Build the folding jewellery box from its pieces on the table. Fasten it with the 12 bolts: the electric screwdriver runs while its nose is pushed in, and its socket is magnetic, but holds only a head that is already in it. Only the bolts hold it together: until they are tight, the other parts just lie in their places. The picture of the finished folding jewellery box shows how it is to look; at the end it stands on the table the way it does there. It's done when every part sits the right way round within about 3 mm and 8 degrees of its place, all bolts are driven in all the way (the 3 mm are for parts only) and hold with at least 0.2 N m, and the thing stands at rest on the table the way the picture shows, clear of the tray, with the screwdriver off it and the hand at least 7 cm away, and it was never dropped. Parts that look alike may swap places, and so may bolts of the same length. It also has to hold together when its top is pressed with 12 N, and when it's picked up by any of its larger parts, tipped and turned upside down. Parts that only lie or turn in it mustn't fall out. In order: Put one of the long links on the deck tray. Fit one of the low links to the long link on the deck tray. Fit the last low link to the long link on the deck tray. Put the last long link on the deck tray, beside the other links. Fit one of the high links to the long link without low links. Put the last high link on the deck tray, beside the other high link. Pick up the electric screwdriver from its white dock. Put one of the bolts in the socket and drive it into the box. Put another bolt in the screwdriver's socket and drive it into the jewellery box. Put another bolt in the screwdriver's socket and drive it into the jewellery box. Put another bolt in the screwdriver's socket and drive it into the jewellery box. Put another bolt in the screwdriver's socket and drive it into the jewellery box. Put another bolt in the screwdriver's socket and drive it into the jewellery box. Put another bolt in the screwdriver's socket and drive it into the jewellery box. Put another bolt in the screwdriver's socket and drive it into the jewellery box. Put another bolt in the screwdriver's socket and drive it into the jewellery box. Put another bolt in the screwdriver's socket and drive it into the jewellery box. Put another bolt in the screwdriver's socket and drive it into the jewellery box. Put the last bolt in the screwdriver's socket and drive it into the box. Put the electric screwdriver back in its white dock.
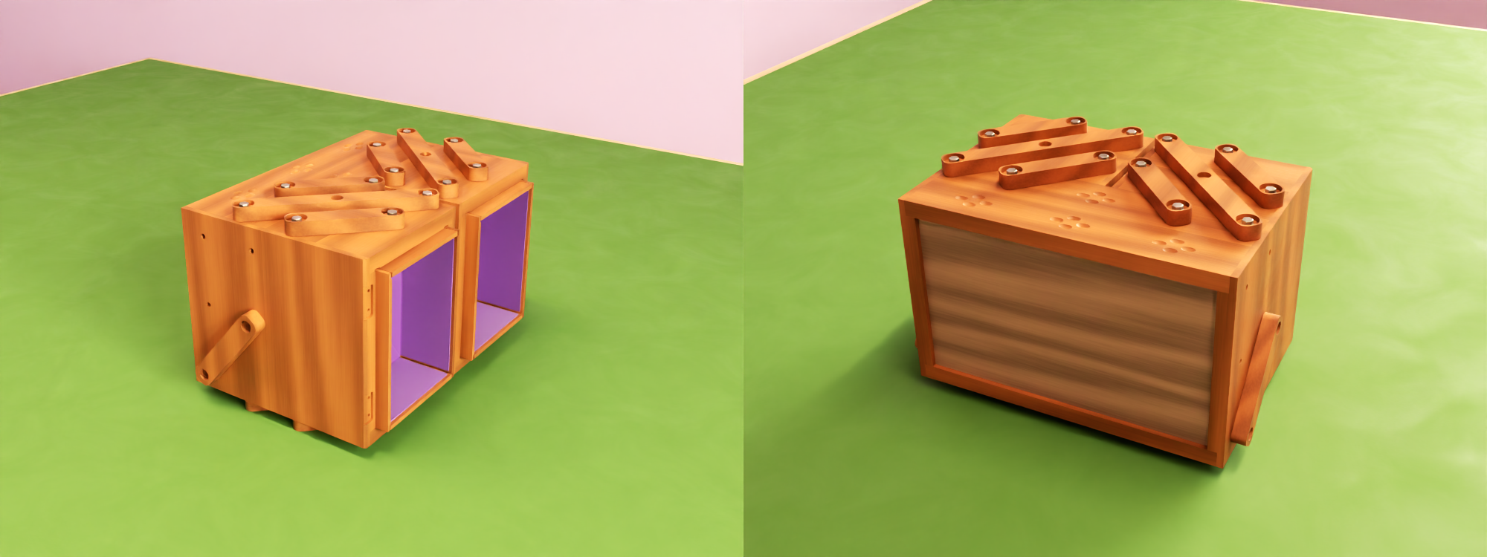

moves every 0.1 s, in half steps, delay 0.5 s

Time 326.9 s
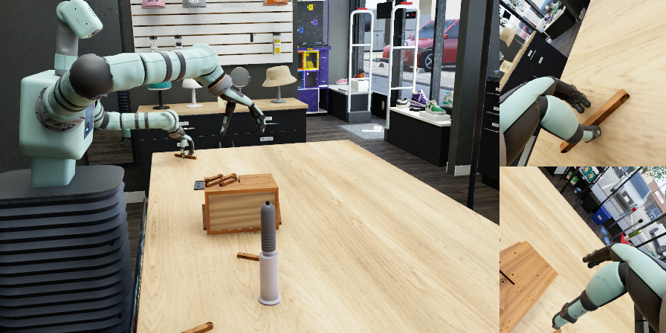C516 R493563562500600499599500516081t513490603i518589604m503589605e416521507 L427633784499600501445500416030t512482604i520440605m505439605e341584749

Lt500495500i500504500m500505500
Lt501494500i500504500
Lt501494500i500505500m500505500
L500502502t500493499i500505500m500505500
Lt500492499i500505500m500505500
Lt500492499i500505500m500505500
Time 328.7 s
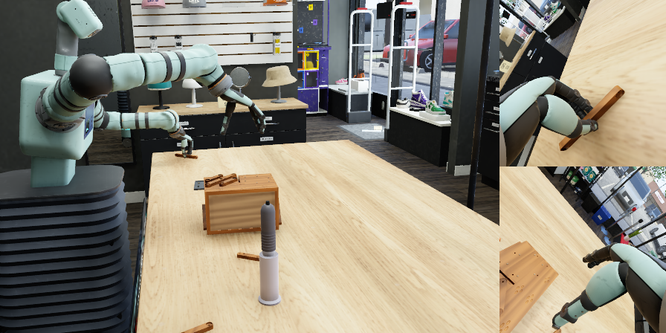C516 R493563562500600500599500516081t513490603i518589604m503589605e416521507 L427633784499600500445500416006t512474605i520455605m505456605e341584749

L462472515t500508499i500487499m500488499
L446482524t500511499i500484499m500484500
L451488523t500514499i500483499m500483500
L466492516t500509500i500487500
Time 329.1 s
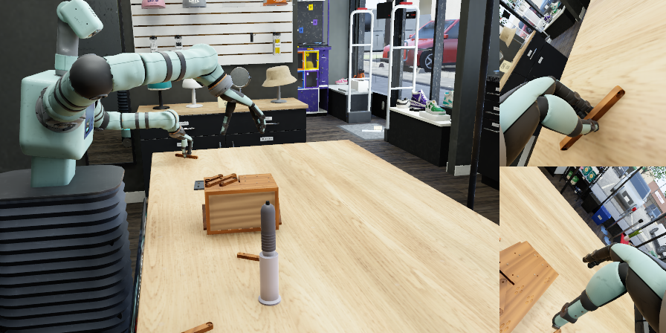C516 R493563562500600499599500516081t513490603i518589604m503589605e416521507 L427632784499600501445500416010t512476606i520454607m505454606e341583749

L484496507t500504500
Li500497500
hold
L498496500
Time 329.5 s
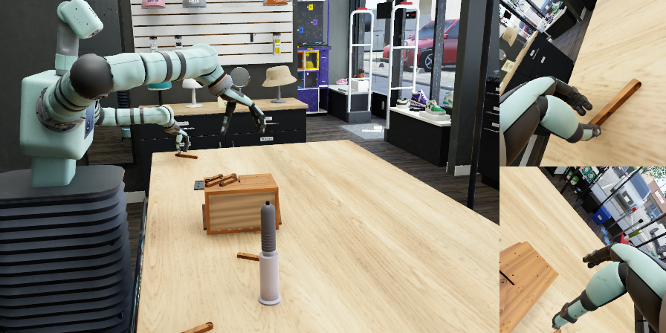C516 R493563562500600499599500516081t513490603i518589604m503589605e416521507 L419628788499600501445500416033t512485605i520440606m505440605e333579749

hold
hold
hold
hold
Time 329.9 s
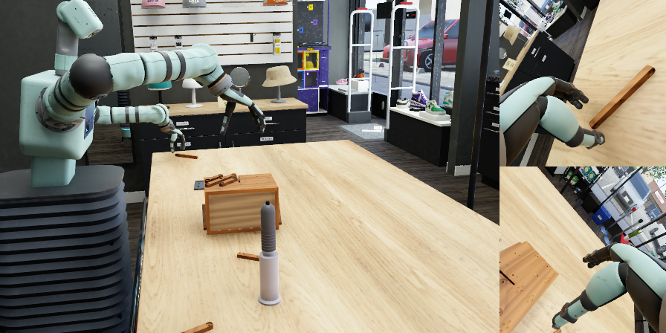C516 R493563562500600499599500516081t513490603i518589604m503589605e416521507 L416627789499600501445500416048t512492605i520431606m505431605e331578749

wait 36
L502496498
L517500495
L533502490500498500500
L547506487500496500500
L552510486500496498500
L533516488
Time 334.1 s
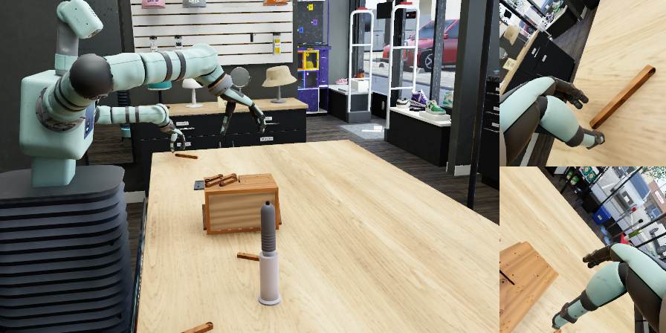C516 R493563562500600499599500516081t513490603i518589604m503589605e416521507 L416627790499600501445500416048t512492605i520431606m505431605e332578749

L513518495
L505512503
L502502509500498500500
L502496509
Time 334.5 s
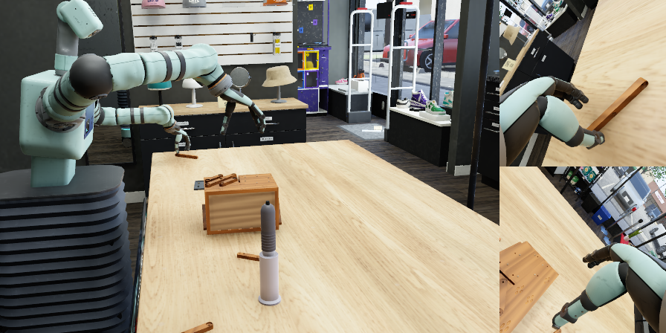C516 R493563562500600499599500516081t513490603i518589604m503589605e416521507 L425629788499600501447500415048t512492605i520431606m505431605e341582750

L505492507
L505490507
L502488509
L502490509
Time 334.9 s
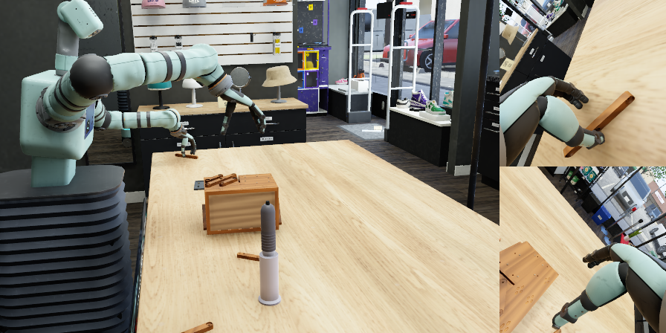C516 R493563562500600499599500516081t513490603i518589604m503589605e416521507 L428633787499600501447500415048t512492605i520431606m505431605e344584749

L502490509
L501482506
L495476505
L477480502
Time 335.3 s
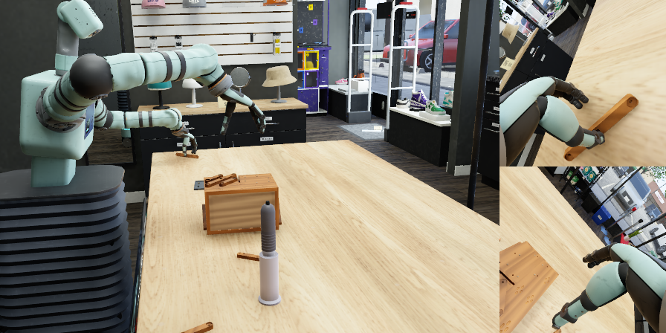C516 R493563562500600499599500516081t513490603i518589604m503589605e416521507 L430632789499600500448500415048t512492605i520431606m505431605e345583750

L459486500
L451490500
L451494500
L459498500
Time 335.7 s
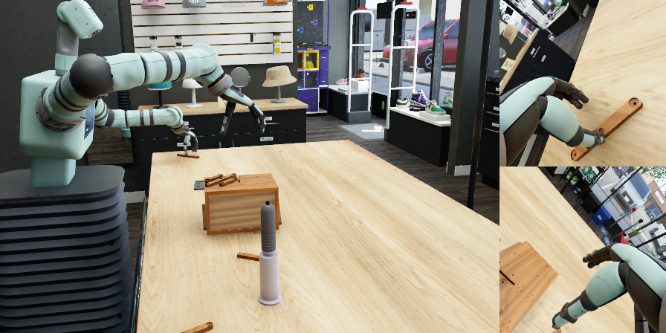C516 R493563562500600499599500516081t513490603i518589604m503589605e416521507 L430629791499600501448500415048t512492605i520431606m505431605e346582751

L469498500
hold
L496498499
L498498500
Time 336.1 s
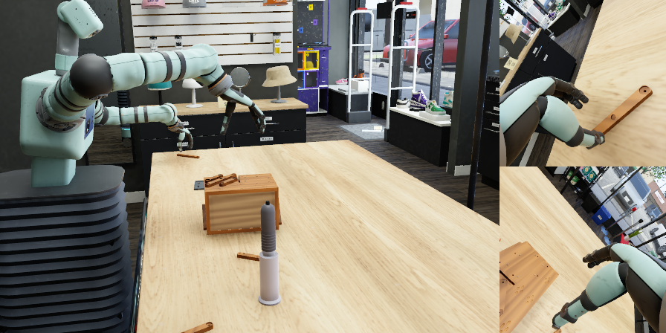C516 R493563562500600499599500516081t513490603i518589604m503589605e416521507 L422627792499600501448500415048t512492605i520431606m505431605e336579750

hold
hold
hold
hold
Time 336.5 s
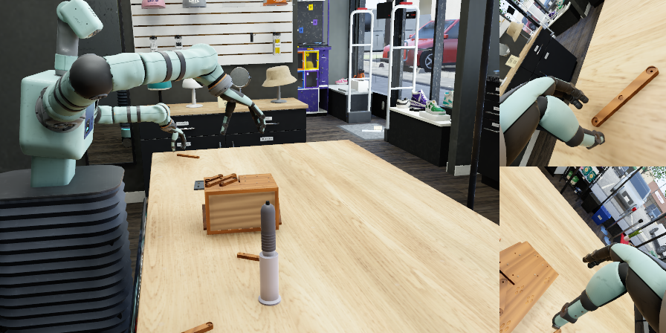C516 R493563562500600499599500516081t513490603i518589604m503589605e416521507 L417627792499600501448500415048t512492605i520431606m505431605e333578750

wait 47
L507496495t500499500
L521498488502502500500t501492499i500503499m500504499
L536502483t501485498i500507499m500507498
L547504477t502476495i499512498m500512497
L543508478t501480496i499511499m500511498
L526514485t501481495i499512498m500512498
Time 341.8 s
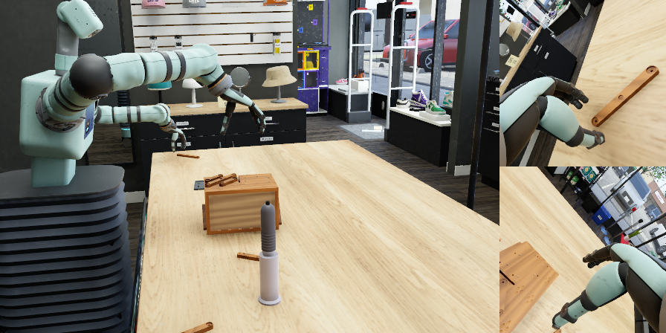C516 R493563562500600499599500516081t513490603i518589604m503589605e416521507 L417627792499600501448500415048t512492605i520431606m505431605e334578750

L510518492t501487496i500510498m500510498
L501514496t499516504i501495501m500494503
L498510498m500491504
L498506498i501491502
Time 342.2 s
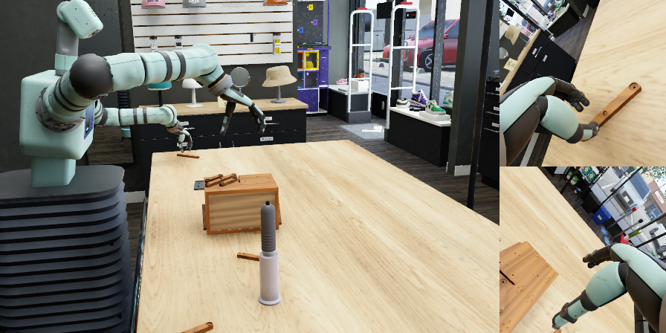C516 R493563562500600499599500516081t513490603i518589604m503589605e416521507 L427629788498600502447500415016t514470601i519442604m505442603e341581750

L496510497t499517504
Lt499513503m500499500
Lt499504501
L498498500
